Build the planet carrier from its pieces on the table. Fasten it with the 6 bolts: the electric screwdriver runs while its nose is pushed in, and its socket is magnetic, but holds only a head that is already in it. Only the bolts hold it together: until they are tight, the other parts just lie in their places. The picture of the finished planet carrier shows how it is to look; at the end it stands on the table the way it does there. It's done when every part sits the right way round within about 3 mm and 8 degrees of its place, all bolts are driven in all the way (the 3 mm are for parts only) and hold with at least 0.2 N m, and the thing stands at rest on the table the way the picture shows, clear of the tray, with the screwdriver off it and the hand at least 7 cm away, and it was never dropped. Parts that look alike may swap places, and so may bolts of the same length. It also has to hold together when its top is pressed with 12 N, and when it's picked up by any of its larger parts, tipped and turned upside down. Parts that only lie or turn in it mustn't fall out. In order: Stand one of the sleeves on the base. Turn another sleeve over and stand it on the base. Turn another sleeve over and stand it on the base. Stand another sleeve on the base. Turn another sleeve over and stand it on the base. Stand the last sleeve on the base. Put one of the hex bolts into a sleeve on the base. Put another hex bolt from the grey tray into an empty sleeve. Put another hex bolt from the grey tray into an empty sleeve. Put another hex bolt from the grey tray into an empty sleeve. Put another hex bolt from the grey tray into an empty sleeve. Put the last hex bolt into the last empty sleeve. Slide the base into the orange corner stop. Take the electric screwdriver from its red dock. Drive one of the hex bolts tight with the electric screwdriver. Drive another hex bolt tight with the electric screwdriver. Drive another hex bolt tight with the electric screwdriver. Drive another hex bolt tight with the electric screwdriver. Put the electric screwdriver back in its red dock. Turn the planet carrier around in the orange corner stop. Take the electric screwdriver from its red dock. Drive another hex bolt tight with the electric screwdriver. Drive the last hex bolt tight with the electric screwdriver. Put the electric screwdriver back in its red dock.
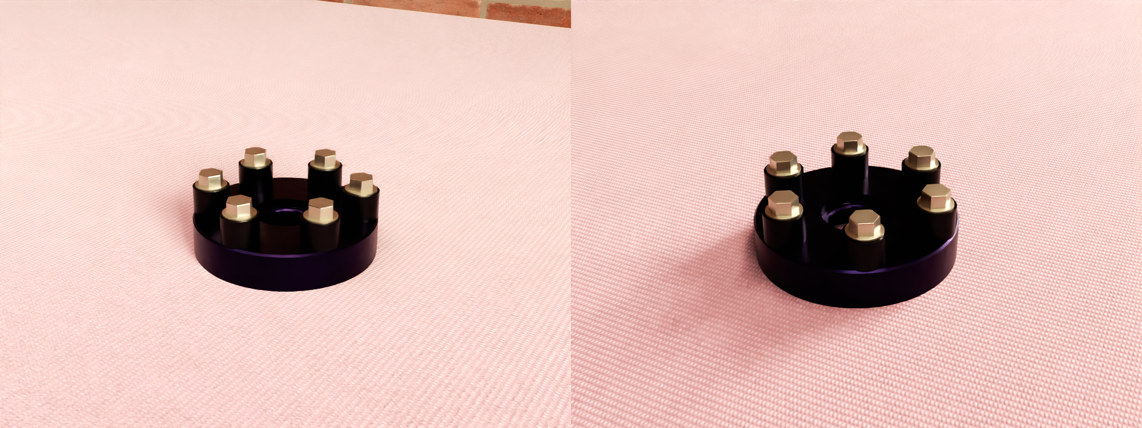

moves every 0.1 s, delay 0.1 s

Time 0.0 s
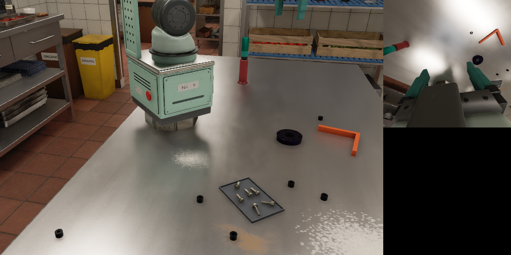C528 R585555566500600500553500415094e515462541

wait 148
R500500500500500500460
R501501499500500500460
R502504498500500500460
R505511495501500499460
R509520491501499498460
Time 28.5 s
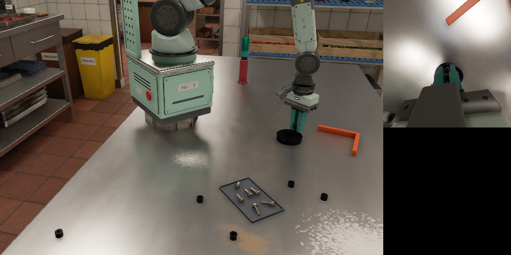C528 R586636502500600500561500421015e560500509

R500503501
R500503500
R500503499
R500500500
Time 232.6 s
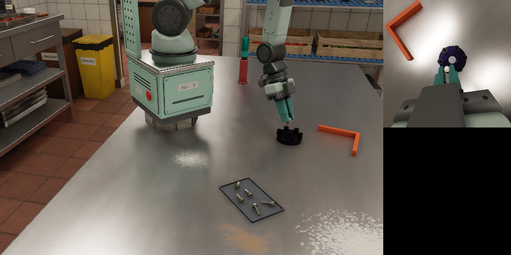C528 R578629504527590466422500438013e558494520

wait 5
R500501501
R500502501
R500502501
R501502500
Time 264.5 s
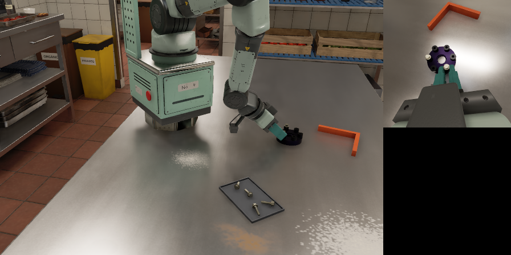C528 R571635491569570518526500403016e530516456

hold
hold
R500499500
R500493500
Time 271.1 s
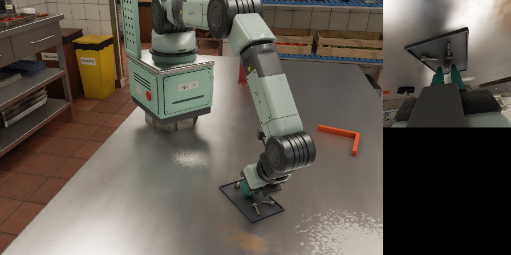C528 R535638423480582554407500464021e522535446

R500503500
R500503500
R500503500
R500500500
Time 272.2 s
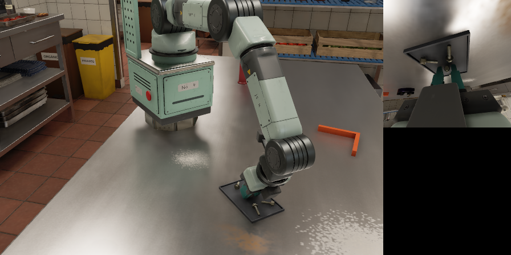C528 R535639423480582553406500465021e522536446

hold
hold
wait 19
R500499500
R500494500
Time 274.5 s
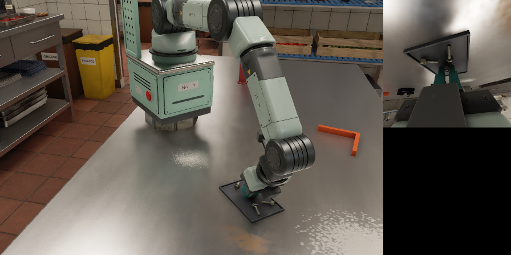C528 R535639423480582554406500465013e522536446

R500486500
R500476500
R501471502499500500500
R506478508497501499500
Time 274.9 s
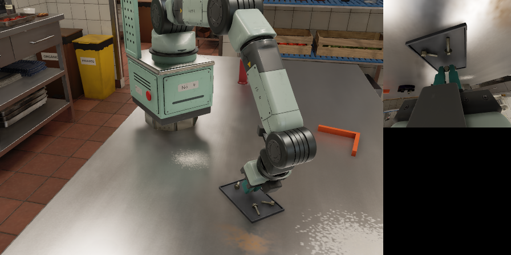C528 R535633423480582553406500465013e522531447

R511489517494503498500
R518495528491505497500
R525496537487506496500
R529495543484507495500
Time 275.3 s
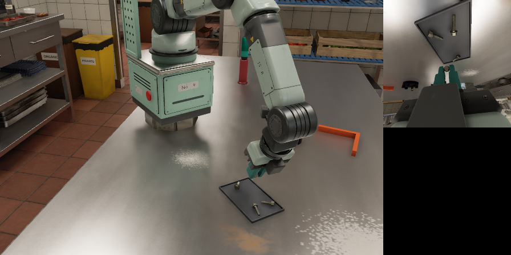C528 R540627431485588545405500469013e525512455

R530494545483508495500
R529494544483509496500
R531494547483508497500
R531495547482508497500
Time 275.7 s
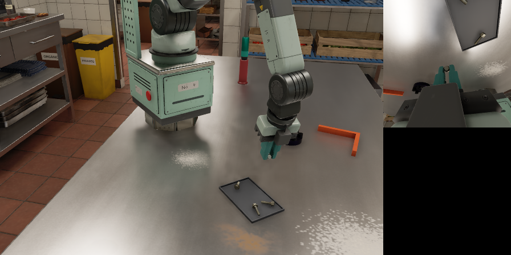C528 R551625448494596526402500479013e531499466

R530496546482508497500
R529496544483508498500
R528495543483508499500
R528496543483508499500
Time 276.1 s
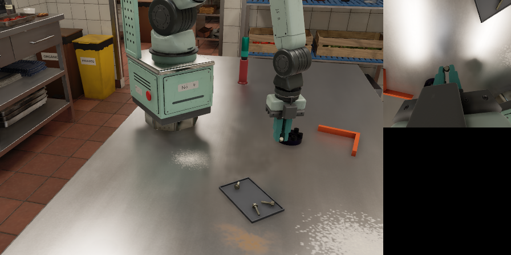C528 R564623467500600501400500491013e543489489

R528496542484507499500e529503584
R529497542484507500500e523510590
R529496542484507501500e516517595
R527498539484507501500e509523591
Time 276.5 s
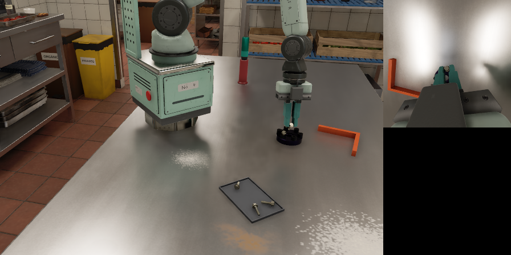C528 R577621487499597475400500503013e557492534

R524502536486506501500
R517510528489505501500
R509517516494503500500
R504519508497501500500
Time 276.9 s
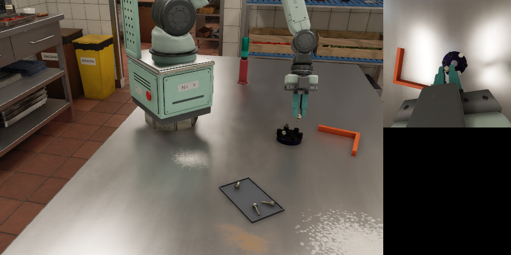C528 R585624500495591458401500512013e558504559

R501514502
R500508501
hold
hold
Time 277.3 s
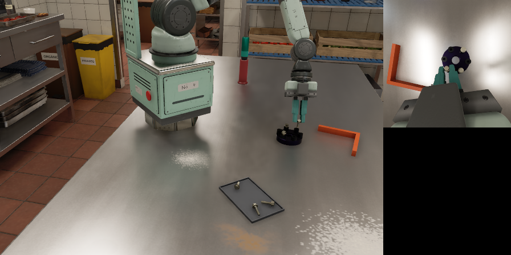C528 R586629501495590457401500512013e560508561

R500500500
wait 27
R499501500
R497501499
R497501499
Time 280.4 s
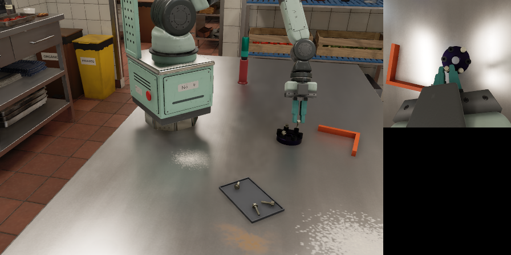C528 R586629501495590457401500512013e560508561

hold
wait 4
R500501500
hold
R500502500
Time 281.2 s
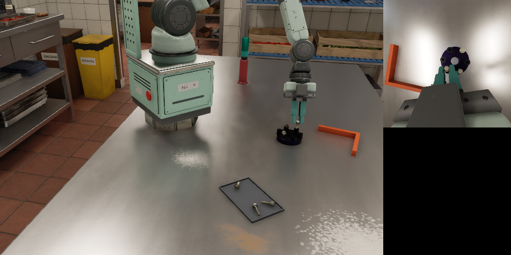C528 R585629501495590457401500512013e560508560

R501502500
R501502500
R499502500498500500500
R498502500495500501500
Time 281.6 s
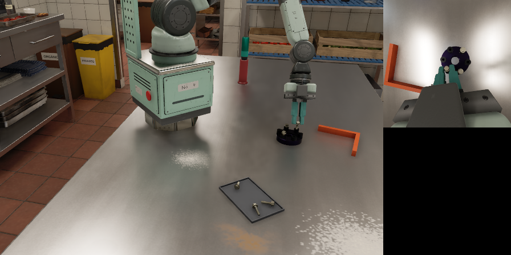C528 R585630501495590457401500512013e560508560

R500502500491500501500
R501501501487500501500
R501501502485500502500
R501501503484500502500
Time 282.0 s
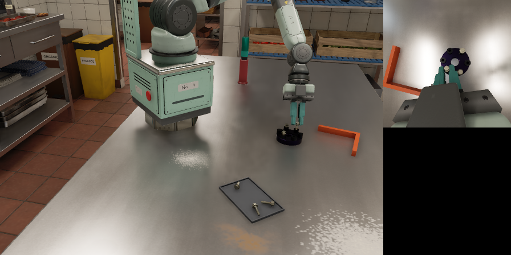C528 R585631502493581442401500512013e557520576

R500500503485500502500
R500500503488500501500
R500501501493500501500
hold
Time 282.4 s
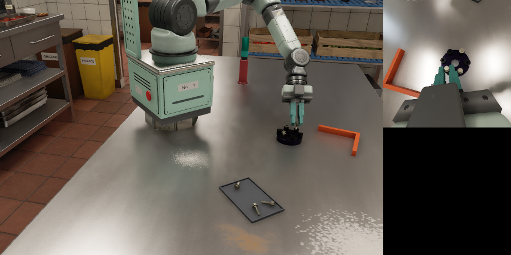C528 R585631503492571430401500512013e552531587

R500501500
hold
hold
hold
Re495509507
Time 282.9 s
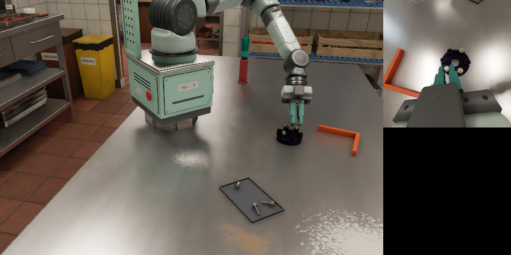C528 R585631503491570429401500512013e552533588

hold
R500501500
R500503500
R499504500
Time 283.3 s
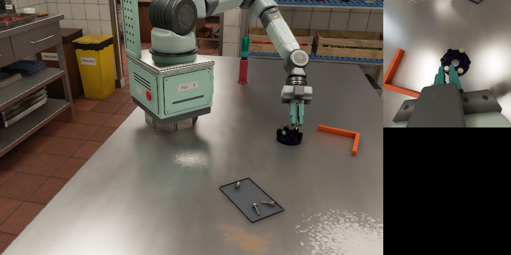C528 R585632503491570429401500512013e551536590

R499504499
R500504499
R500504500
R500503500
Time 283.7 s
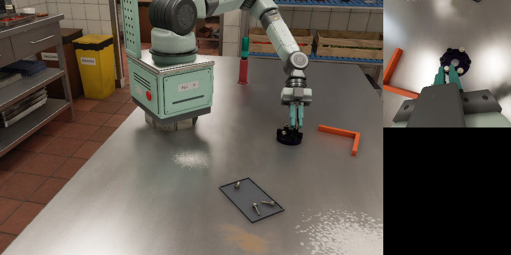C528 R585633502491570429401500512013e551537590

hold
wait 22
R500500501
R500500501500500500515
R500500500500500500508
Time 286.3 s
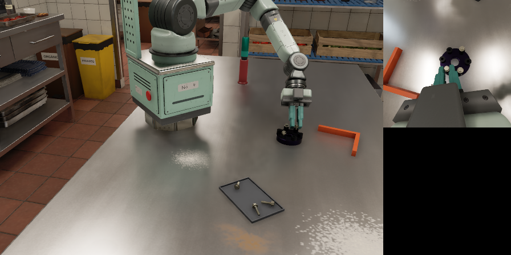C528 R585634503491570429401500512013e551538590

hold
hold
R500498500
R500492500
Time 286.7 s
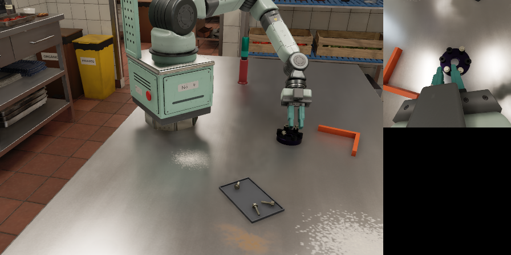C528 R585634502491570429401500512021e551538590

R500484500
R499474499
R498473497501500500500
R494482493504501499500
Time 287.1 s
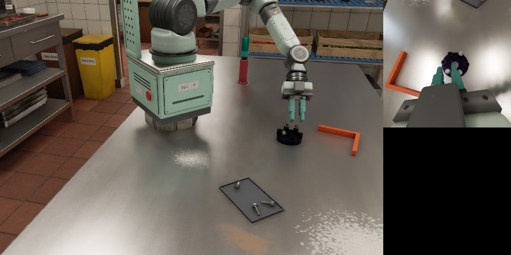C528 R585626502492570429401500512021e550533590

R489493486508501499500
R483499477512502499500
R478501472515502498500
R474501469518502497500
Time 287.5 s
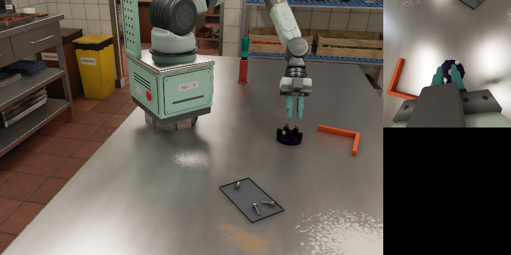C528 R578623493492581442401500514021e556515574

R473501467519503497500
R473501467519503497500
R475502470518502497500
R474501468518502497500
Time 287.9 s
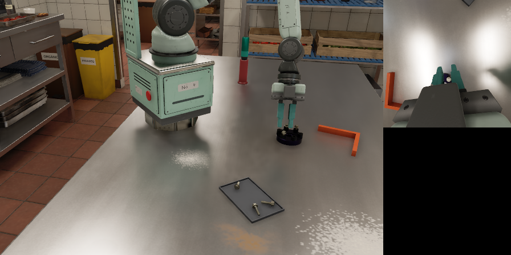C528 R567624480494594466402500518021e559495533

R476501469517502497500e474479405
R475501467518503496500e466485409
R474501468518503496500
R473501467519503496500
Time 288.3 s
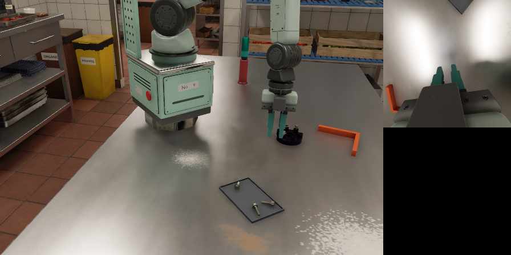C528 R557624466498600490402500521021e546489495

R473502467519503496500
R472502465519503495500
R473502466519502495500
R472502466519503495500
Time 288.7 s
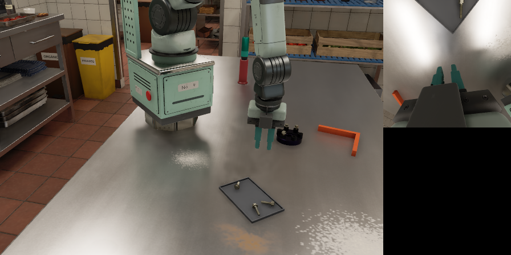C528 R547625454504599514403500524021e531490474

R472502466519503495500
R473502467518503495500
R473503466518503495500
R477507472516502495500
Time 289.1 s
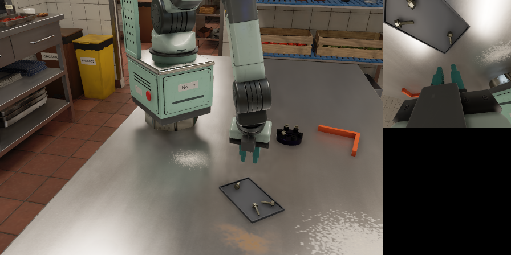C528 R536625440512591540404500528021e515500456

R479511476513502496500
R487517485508501498500
R493520492504500499500
R498517497502500499500
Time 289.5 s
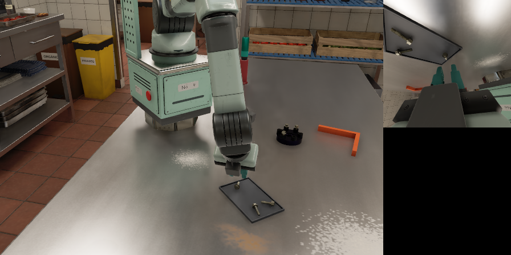C528 R528632431517582554405500530021e506517445

R499510499
R500505500
hold
hold
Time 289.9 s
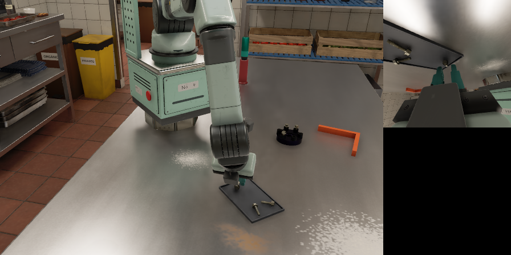C528 R528635431517582555405500530021e506520444

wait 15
R500500500500503500500
R500500500500507500500
R500501500500510500500
R500503499500511500500
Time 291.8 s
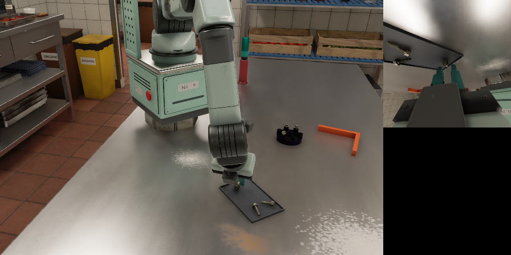C528 R528635431520582554406500534021e505519444

R500504499500509500500
R499506500500505500500
R499506500500502500500
R500506500
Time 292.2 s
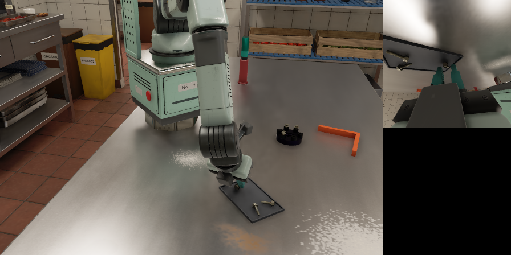C528 R528637430526582551411500545021e503520443

R500505500
R500503500
R500503500
R500503500
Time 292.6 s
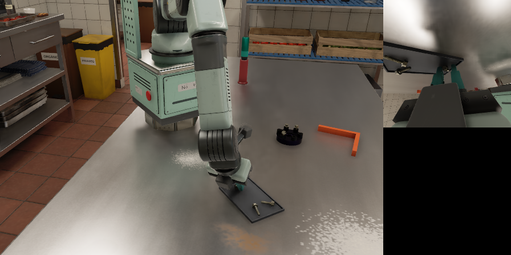C528 R528639430526582551411500546021e503521442

R500503500
R500500500
hold
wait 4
R500500500500500500479
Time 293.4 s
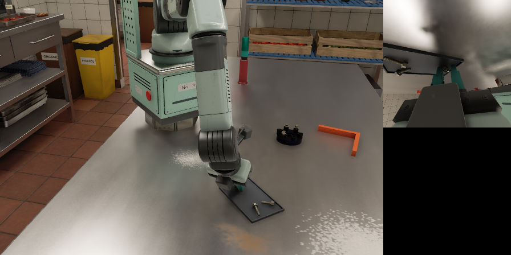C528 R528639430526582551411500546021e503521442

hold
hold
hold
hold
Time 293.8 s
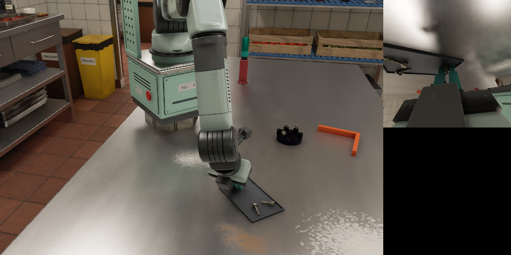C528 R528639430526582551411500546013e503521442

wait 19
R500494500
R500487500
R500478500
R501472501
R503477505498498501500
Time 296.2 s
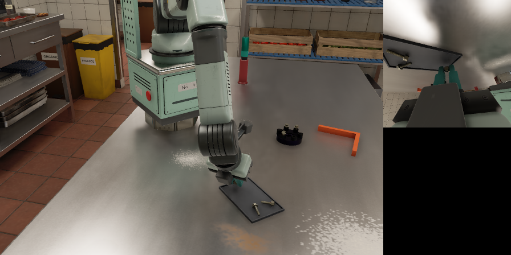C528 R528634430526582551411500546013e503517444

R506488510496496502500
R511495518493492504500
R516496525490490505500
R519496530488488505500
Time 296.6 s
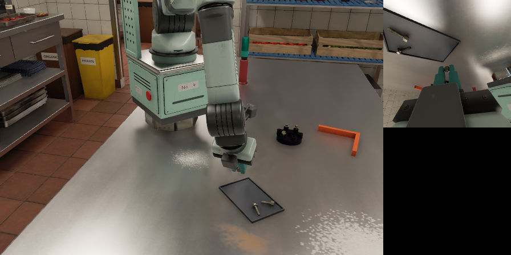C528 R530627435521586547409500541013e507508449

R520496532487487504500
R520496531487487504500
R521496532486487503500
R521496533486487503500
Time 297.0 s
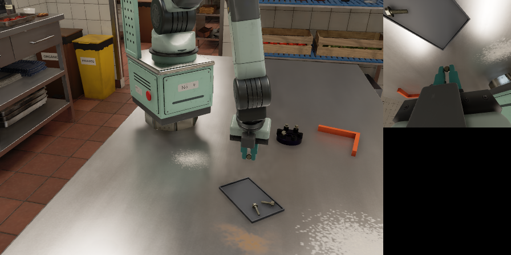C528 R540626449507595531402500521013e522495464

R521496532486488502500
R521496532486488501500
R521496532486487500500
R520496531486487500500
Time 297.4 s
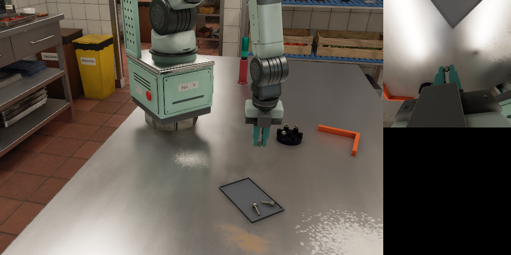C528 R547624461501599513400500505013e531489475

R520496532485487500500
R520496532486488499500
R521496533486487498500
R521497532486487497500
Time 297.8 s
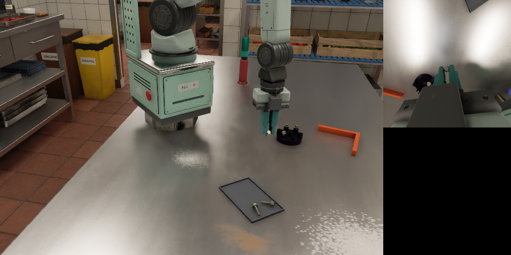C528 R557622477502600490401500484013e545485501

R521497532486487497500
R521496533486488496500
R520496532486488495500
R518501528488489495500
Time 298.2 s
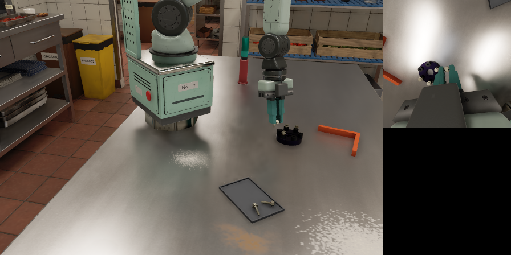C528 R565621489509596474405500468013e551485521

R515506523491490496500
R510513515494494498500
R506519509497497499500
R503517504499499499500
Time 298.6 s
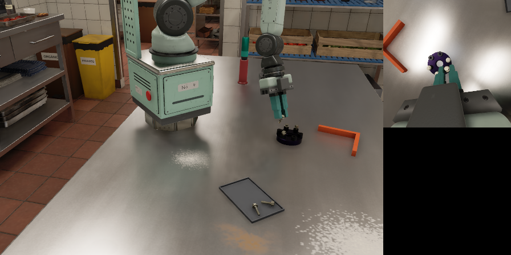C528 R571624499519591462410500456013e557493541

R501510500
R500505500
hold
hold
